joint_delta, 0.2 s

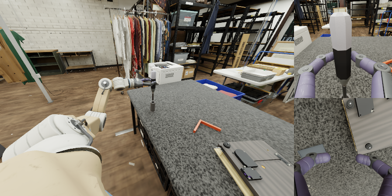R joints 138 21 -134 75 -77 46 103, 462 -299 991, 0 3 -100, 86 51 1, 44, tips 0 -30 130, 0 30 130. L joints 29 45 35 86 -67 -9 137, 556 523 1027, 96 -25 -11, -25 -97 0, 25, tips 0 20 145, 0 -21 146. Torso joints 392. Base. Head 48 31. Camera 94 69 1284, 57 64 -52, 74 -67 0

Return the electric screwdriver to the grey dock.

R500500500500500500500499i500500500 L500499500501501500500485t500471486i500544473 B500500500 E500500
